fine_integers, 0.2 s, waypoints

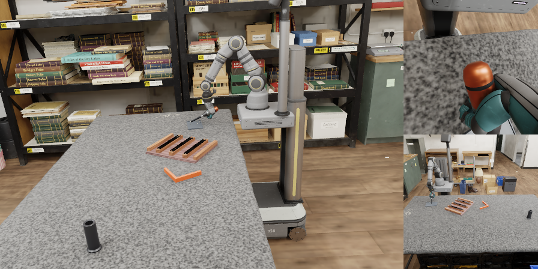R 361 -69 44, 24 -50 -83, -43 72 -55, 0, tips 12 27 101, 17 34 102, 4 36 101. Base. Camera 358 2042 743, 3 -93 -36, -100 -1 -6
36098,-6927,4402,-7495,28093,-8677,0,1186,2744,10090,1696,3416,10223,400,3622,10094,0,0,0

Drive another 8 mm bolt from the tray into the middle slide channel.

36090,-6894,4437,-7496,28089,-8685,0,1435,3741,9816,1507,2082,9451,401,3602,10080,0,1,0
